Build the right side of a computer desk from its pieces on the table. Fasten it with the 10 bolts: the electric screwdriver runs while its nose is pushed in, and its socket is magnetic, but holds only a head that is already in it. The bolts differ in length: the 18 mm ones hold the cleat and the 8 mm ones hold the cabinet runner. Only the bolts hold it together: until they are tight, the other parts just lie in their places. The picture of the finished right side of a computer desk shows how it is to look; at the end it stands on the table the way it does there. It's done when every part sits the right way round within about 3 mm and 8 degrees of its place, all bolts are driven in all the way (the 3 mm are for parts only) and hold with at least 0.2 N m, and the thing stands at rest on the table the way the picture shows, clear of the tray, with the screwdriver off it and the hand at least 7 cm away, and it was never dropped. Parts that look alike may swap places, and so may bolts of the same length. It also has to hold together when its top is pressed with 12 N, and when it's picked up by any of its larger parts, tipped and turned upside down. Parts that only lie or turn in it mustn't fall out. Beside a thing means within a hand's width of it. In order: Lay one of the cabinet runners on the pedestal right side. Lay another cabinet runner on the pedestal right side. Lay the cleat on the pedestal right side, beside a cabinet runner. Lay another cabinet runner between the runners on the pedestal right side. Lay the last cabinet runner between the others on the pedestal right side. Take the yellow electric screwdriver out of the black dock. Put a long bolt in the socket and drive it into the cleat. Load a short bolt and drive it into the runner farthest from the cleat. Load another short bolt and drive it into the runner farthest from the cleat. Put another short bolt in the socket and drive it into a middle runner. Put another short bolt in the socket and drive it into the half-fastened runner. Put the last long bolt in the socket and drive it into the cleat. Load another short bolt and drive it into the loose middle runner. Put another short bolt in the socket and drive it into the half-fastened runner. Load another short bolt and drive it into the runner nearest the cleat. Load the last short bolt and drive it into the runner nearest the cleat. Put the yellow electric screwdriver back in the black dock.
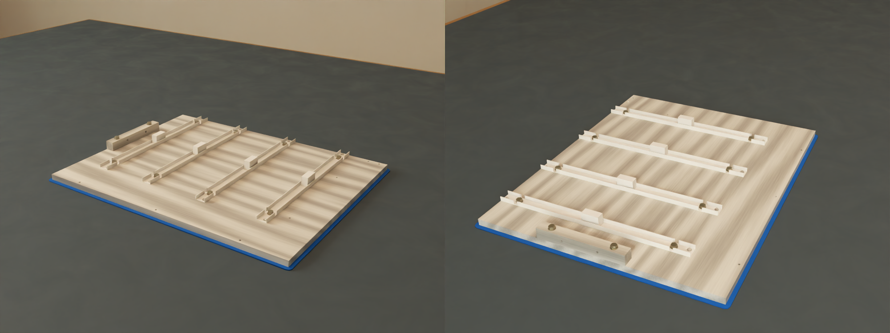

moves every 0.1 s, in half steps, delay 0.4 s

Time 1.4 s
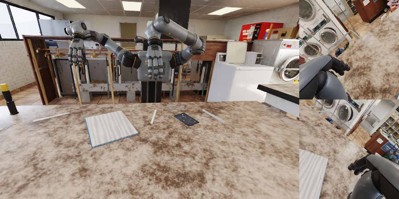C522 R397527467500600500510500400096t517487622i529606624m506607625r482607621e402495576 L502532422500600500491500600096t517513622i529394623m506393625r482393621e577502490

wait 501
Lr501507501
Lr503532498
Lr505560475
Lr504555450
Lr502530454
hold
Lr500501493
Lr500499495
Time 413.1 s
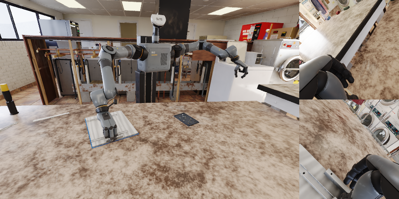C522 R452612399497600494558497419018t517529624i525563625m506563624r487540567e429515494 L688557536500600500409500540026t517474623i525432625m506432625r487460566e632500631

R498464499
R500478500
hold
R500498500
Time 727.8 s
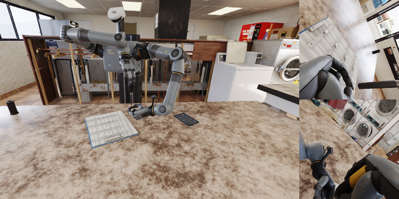C522 R473553452502600496533495406027t517527623i526570624m506570624r486542556e376489487 L473594451437500578569453555000t517461607i524450609m506456570r487459562e545516477

Ri500484496m499483493
Ri500484496m499483493
Ri500484496m499483493
Ri500484495m499482493
Ri500484495m499482493
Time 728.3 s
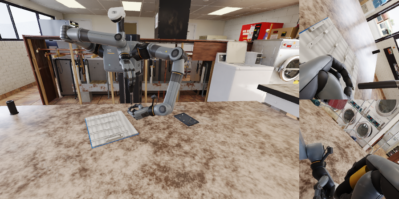C522 R473553452502600496533495406027t517527623i526570624m506570624r486542556e376489487 L473594451437500578569453555000t517461607i524450609m506456570r487459562e545516477

Ri500484495m499482493
Rt505534486i500484495m499483493
Ri500484496m499483493
Ri500484496m499483493
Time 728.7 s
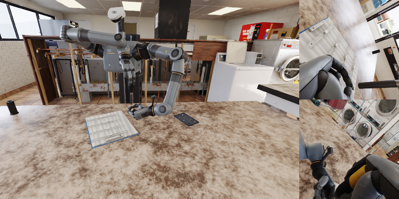C522 R473553452502600496533495406027t517527623i526570624m506570624r486542556e376489487 L473594451437500578569453555000t517461607i524450609m506456570r487459562e545516477

Ri500484495m499483493
Ri500483495m499482493
Ri500483495m499482493
Ri500484495m499483493
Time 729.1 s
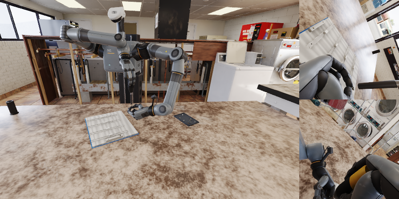C522 R473553452502600496533495406027t517527623i526570624m506570624r486542556e376489487 L473594451437500578569453555000t517461607i524450609m506456570r487459562e545516477

Ri500484495m499483493
Ri500484495m499483493
Rt504534486i500484495m499483493
Ri500484496m499483493
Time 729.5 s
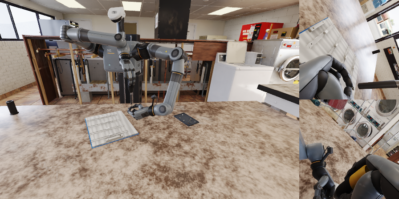C522 R473553452502600496533495406027t517527623i526570624m506570624r486542556e376489487 L473594451437500578569453555000t517461607i524450609m506456570r487459562e545516477

Ri500484496m499483493
Ri500484496m499483493
Ri500483495m499483493
Ri500483495m499483493
Ri500483495m499483493
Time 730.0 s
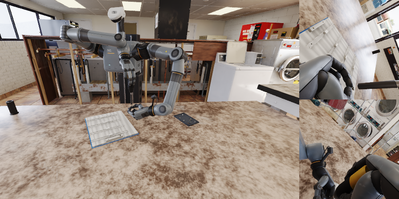C522 R473553452502600496533495406027t517527623i526570624m506570624r486542556e376489487 L473594451437500578569453555000t517461607i524450609m506456570r487459562e545516477

Ri500484495m499483493
Ri500484495m499483493
Ri500484495m499483493
Ri500484496m499483493
Ri500484496m499483493
Ri500484496m499483493
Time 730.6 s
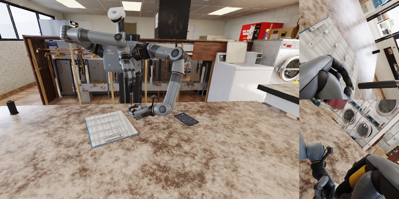C522 R473553452502600496533495406027t517527623i526570624m506570624r486542556e376489487 L473594451437500578569453555000t517461607i524450609m506456570r487459562e545516477

Ri500483495m499483493
Ri500483495m499483493
Ri500483495m499483493
Ri500484495m499483493
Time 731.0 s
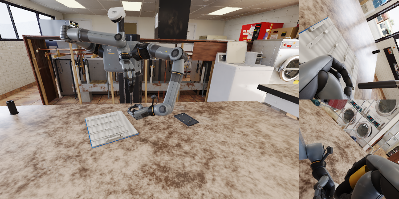C522 R473553452502600496533495406027t517527623i526570624m506570624r486542556e376489487 L473594451437500578569453555000t517461607i524450609m506456570r487459562e545516477

Ri500484495m499483493
Ri500484495m499483493
Rt503534486i500484496m499483493
Ri500484496m499483493
Ri500484496m499483493
Ri500484495m499482493
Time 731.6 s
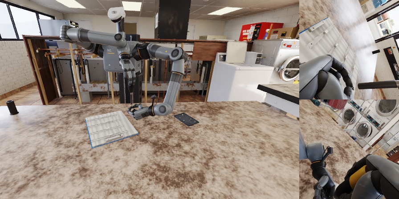C522 R473553452502600496533495406027t517527623i526570624m506570624r486542556e376489487 L473594451437500578569453555000t517461607i524450609m506456570r487459562e545516477

Rt505533486i500484495m499482493
Ri500484496m499482493
Ri500484496m499482493
Ri500484496m499482493
